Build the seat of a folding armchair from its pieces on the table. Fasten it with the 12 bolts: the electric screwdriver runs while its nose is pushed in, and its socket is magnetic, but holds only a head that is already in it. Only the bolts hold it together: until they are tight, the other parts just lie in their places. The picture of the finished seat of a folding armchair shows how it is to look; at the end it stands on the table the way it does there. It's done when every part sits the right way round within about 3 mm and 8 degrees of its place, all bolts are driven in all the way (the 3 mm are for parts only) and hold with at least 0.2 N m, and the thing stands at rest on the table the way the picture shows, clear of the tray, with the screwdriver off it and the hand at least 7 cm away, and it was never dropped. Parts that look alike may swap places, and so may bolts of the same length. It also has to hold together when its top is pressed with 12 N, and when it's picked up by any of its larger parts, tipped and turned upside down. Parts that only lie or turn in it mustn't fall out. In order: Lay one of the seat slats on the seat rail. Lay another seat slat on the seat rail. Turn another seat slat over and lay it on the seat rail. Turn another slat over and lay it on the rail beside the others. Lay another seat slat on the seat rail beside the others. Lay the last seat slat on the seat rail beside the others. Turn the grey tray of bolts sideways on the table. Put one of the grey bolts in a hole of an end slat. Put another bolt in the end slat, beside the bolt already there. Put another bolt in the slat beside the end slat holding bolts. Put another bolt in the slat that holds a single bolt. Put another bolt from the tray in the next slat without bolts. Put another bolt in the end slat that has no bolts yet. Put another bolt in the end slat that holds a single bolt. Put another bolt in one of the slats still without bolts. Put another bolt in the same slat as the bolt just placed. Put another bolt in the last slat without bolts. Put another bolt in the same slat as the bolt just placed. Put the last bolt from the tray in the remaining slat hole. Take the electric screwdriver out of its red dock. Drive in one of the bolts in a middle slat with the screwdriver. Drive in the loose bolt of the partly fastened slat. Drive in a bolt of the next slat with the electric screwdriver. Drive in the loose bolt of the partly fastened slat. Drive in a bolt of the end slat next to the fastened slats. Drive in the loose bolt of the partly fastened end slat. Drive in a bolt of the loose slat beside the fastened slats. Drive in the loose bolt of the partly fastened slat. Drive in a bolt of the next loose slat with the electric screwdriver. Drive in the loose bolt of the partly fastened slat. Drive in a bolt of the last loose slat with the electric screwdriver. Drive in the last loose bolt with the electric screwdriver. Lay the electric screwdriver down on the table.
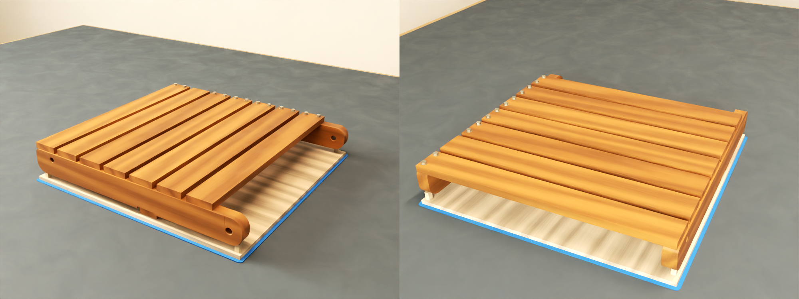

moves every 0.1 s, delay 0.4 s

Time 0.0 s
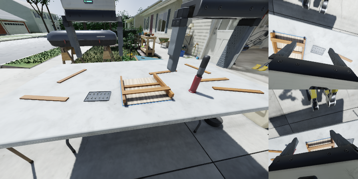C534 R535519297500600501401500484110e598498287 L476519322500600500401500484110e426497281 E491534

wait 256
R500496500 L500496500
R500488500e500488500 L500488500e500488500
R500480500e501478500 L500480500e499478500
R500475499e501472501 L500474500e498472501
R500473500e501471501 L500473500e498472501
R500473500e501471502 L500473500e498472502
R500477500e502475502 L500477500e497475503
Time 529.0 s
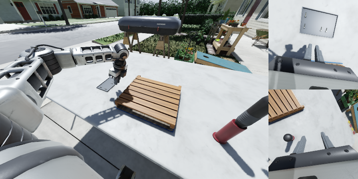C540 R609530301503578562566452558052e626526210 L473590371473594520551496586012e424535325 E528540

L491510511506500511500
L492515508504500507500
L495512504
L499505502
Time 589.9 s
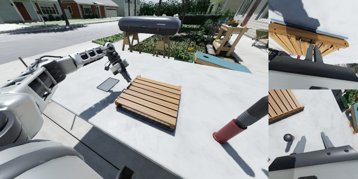C540 R609529301503578562566452558052e626527210 L496585367555579473544500590006e423544324 E528540

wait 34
L500501500
hold
L500502500
L500502500
L500502500
L500502499
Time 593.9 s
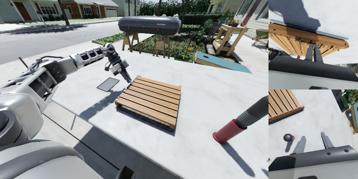C540 R609529301503578562566452558052e626527210 L496585367555579473544500590006e423544324 E528540

hold
L500501500
L500502500
L500502500
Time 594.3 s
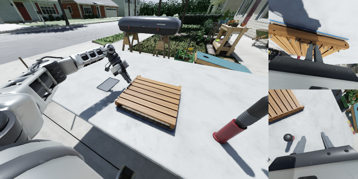C540 R609529301503578562566452558052e626527210 L495586367555579473544500590006e423545324 E528540

L500503500
L499503500
hold
hold
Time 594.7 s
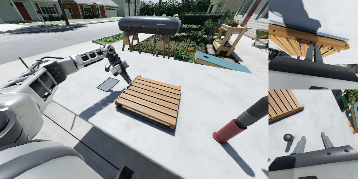C540 R609529301503578562566452558052e626527210 L496587367555579473544500590006e423545324 E528540

hold
hold
hold
hold
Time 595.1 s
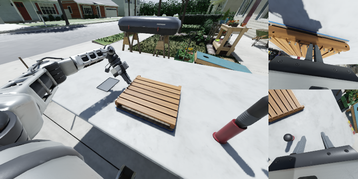C540 R609529301503578562566452558052e626527210 L495588367555579473544500590006e423545324 E528540

hold
hold
hold
hold
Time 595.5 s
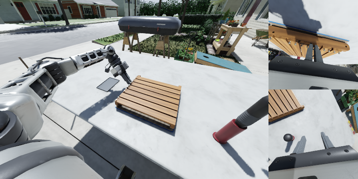C540 R609529301503578562566452558052e626527210 L495588367555579473544500590006e423545324 E528540

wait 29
L500500500500500500515
L500500500500500500503
L501500500
L501496500
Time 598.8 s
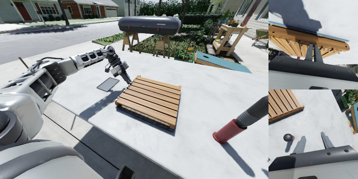C540 R609529301503578562566452558052e626527210 L495588367555579473544500590006e423545324 E528540

L500489500
L500482500
L500478500
L500477500
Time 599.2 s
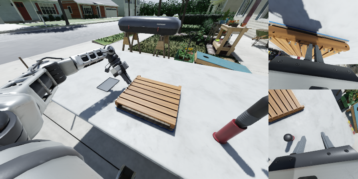C540 R609529301503578562566452558052e626527210 L495588367555579473544500590009e423545324 E528540

L500481500
L500489500
hold
hold
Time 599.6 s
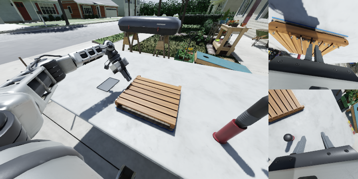C540 R609529301503578562566452558052e626527210 L495581367555579473544500590009e423543324 E528540

hold
hold
Re500494496
Re499487491
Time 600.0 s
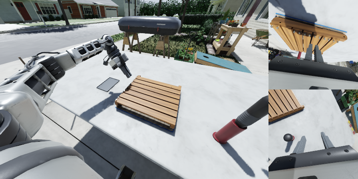C540 R609529301503578562566452558052e626527210 L495576367555579473544500590009e423541324 E528540

Re498484489
Re498485490
Re498485491
Re497485491
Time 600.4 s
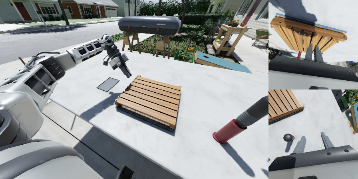C540 R609530301503579562566452558052e626526209 L495576367555579473544500590009e423541324 E528540

Re496485491
Re496485492
Re496485492
Re495485493
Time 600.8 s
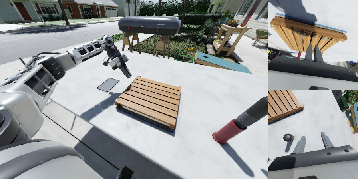C540 R609530301503579562566452558052e625520205 L495576367555579473544500590009e423541324 E528540

Re494485493
Re494485493
Re495486494
hold
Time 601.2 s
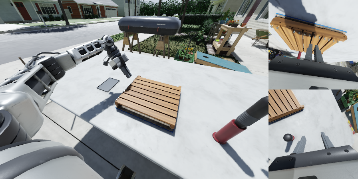C540 R609530301503579562566452558052e623513202 L495576367555579473544500590009e423541324 E528540

hold
hold
hold
hold
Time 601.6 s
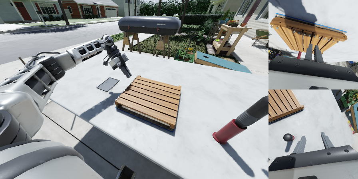C540 R609530301504578562566451558052e621507199 L495576367555579473544500590009e423541324 E528540

hold
hold
hold
hold
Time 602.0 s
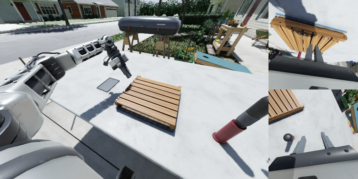C540 R609530301503579562566452558052e621506199 L495576367555579473544500590009e423541324 E528540

hold
hold
hold
hold
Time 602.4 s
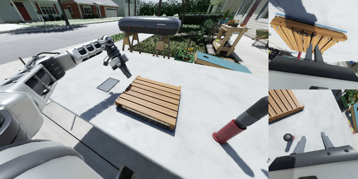C540 R609530301503579562566452558052e621506199 L495576367555579473544500590009e423541324 E528540

hold
hold
hold
hold
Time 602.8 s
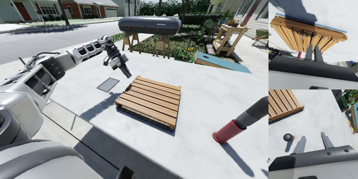C540 R609530301503579562566452558052e621507199 L495576367555579473544500590009e423541324 E528540

hold
hold
hold
hold
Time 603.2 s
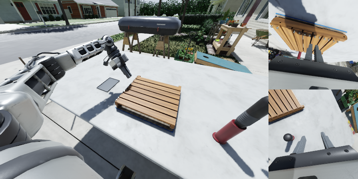C540 R609530301503579562566452558052e621507199 L495576367555579473544500590009e423541324 E528540

hold
hold
hold
hold
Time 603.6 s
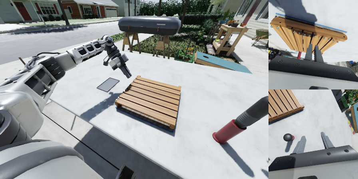C540 R609530301503579562566452558052e621507199 L495576367555579473544500590009e423541324 E528540

hold
hold
hold
hold
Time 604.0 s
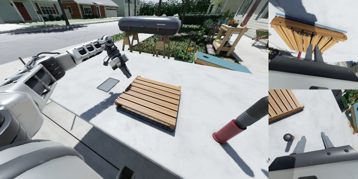C540 R609530301503579562566452558052e621506199 L495576367555579473544500590009e423541324 E528540

hold
hold
hold
hold
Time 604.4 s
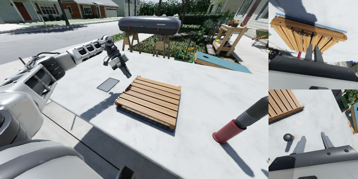C540 R609530301503579562566452558052e621506199 L495576367555579473544500590009e423541324 E528540

hold
hold
hold
hold
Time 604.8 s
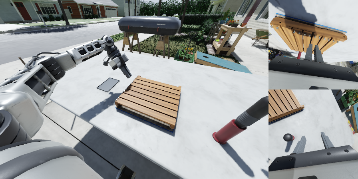C540 R609530301503579562566452558052e621506199 L495576367555579473544500590009e423541324 E528540

E499500
E484500
E456500
E425500
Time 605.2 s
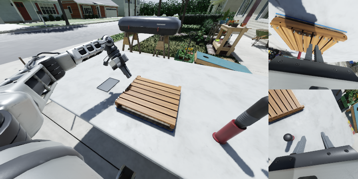C540 R609530301503579562566452558052e621506199 L495576367555579473544500590009e423541324 E528540

E406500
E408499
E432499
hold
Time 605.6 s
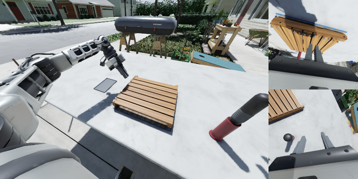C540 R604530307500579562562452562052e622506206 L487576367557579476539500592009e417541320 E525540

hold
hold
hold
hold
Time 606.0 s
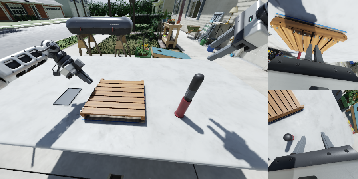C540 R569530339477579558535452580052e622507251 L438576352561579498503500600009e390541283 E503540

hold
hold
hold
hold
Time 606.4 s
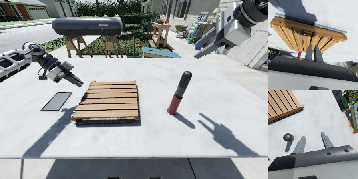C540 R562530342474579556531452582052e621507258 L431576348561579502497500600009e387541277 E500540

hold
hold
hold
hold
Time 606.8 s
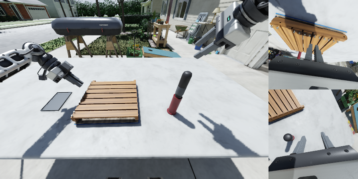C540 R562530342474579556531452582052e621507258 L431576348561579502497500600009e387541276 E500540

hold
hold
hold
hold
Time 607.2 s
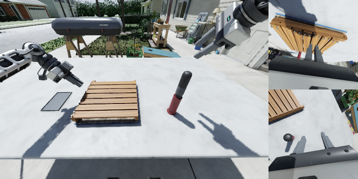C540 R562530342474579556531452582052e621507258 L431576348561579502497500600009e387541276 E500540

hold
hold
hold
hold
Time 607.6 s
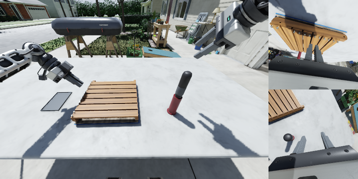C540 R562530342474579556531452582052e621507258 L431576348561579502497500600009e387541276 E500540

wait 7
L502500500501502499540
L507499500503505498540
L512499499506509497540
L516498498508512496517
L518498497509514496500
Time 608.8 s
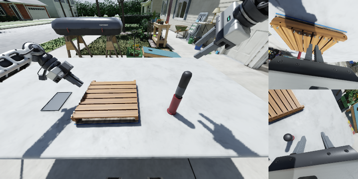C540 R562530342474579556531452582052e621507258 L431576348562579502497500600009e387541276 E500540

L520498497509515495500
L521498497510516495500
L520498498510516495500
L519498497510515495500
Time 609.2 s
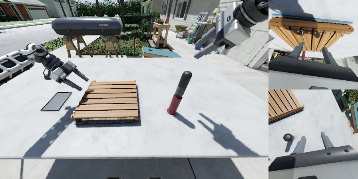C540 R562530342474579556531452582052e621507258 L437576348565576500511491599066e388543277 E500540

L519498497510514494500
L520497497511514494500
L520497497511514494500
L520498497511514494500
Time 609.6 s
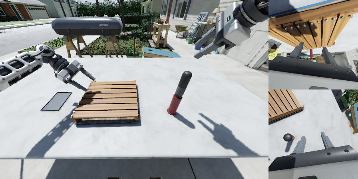C540 R562530342474579556531452582052e621507258 L445575347570571494533475591066e390545280 E500540

L519497497511514494500
L520497497511514493500
L519498497511513493500
L519498498511513493500
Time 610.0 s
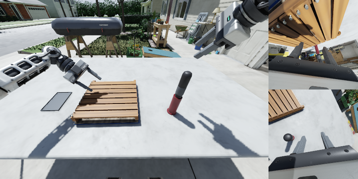C540 R562530342474579556531452582052e621507258 L454574345574566490548458577066e393547282 E500540

L519497498511513493500
L520498497512513493500
L519498497512512492500
L520497498512512492500
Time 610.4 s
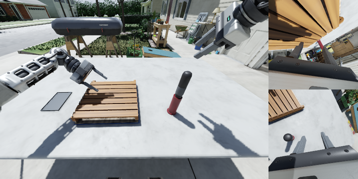C540 R562530342474579556531452582052e621507258 L462573344578561485556441558066e396550284 E500540

L519497498512511492500
L519498497513511492500
L519498497513511491500
L519497498512511491500
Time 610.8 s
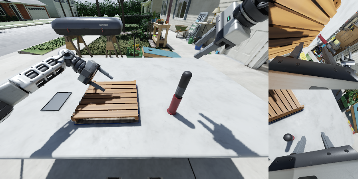C540 R562530342474579556531452582052e621507258 L470572343581555480558427536066e400552287 E500540

L519497498512511492500
L518498497513510492500
L519498497513510491500
L519497497513509490500
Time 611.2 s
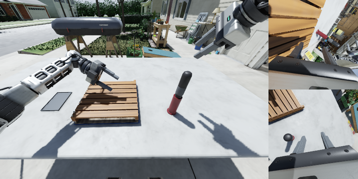C540 R562530342474579556531452582052e621507258 L479570342584549476552415511066e404555289 E500540

L519497498513509490500
L519498498513509490500
L519497497513509490500
L519497496513508490500
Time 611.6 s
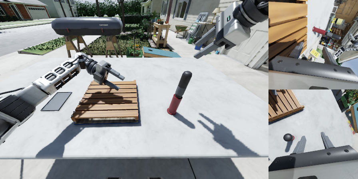C540 R562530342474579556531452582052e621507258 L487569341586543472541410487066e409558291 E500540

L519497497513508490500
L519498498514508490500
L519498498514508490500
L520498497513507489500
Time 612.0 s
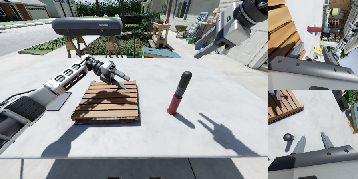C540 R562530342474579556531452582052e621507258 L495568339588536468524410465066e415561293 E500540

L520497497513506489500
L519497498514506489500
L518498498514506488500
L519498497513506488500
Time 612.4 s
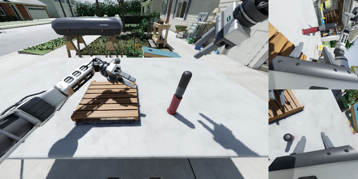C540 R562530342474579556531452582052e621507258 L503567338589529464505417445066e421564295 E500540

L519497497513506489500
L519497498514506489500
L519497498514505488500
L519497498514504488500
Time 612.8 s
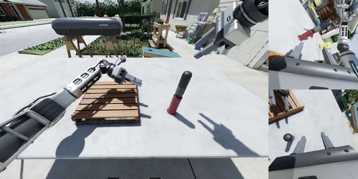C540 R562530342474579556531452582052e621507258 L511566337589521461486430430066e428566296 E500540

L518497498513504488500
L518497497513504488500
L519497497514503487500
L519497498514503487500
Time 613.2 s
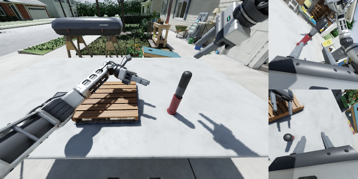C540 R562530342474579556531452582052e621507258 L519565336589514457469450419066e436568297 E500540

L519497498513503487500
L520497497513503488500
L522498494511503490500
L524498491508502493500
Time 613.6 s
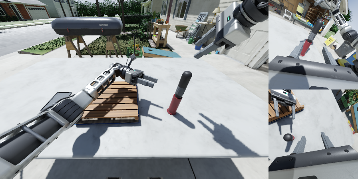C540 R562530342474579556531452582052e621507258 L527564335589507454457474413066e443569297 E500540

L524499489504501496500
L520499489
L510500494
hold
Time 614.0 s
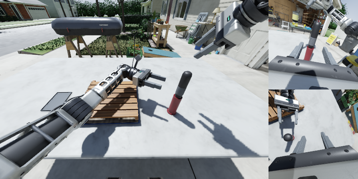C540 R562530342474579556531452582052e621507258 L536563333587500451451497413066e452568297 E500540

L500500500
hold
L500500500
hold
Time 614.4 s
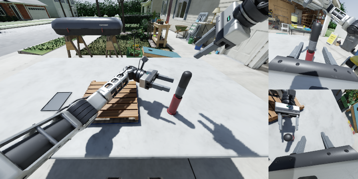C540 R562530342474579556531452582052e621507258 L543562330587500450450500413066e456569296 E500540

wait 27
L506500497
L514500492
L519501488
L519501489
L518500490
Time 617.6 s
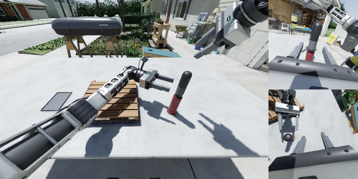C540 R562530342474579556531452582052e621507258 L543562330587500451451499413066e456569296 E500540

L517500490
L512500493
hold
hold
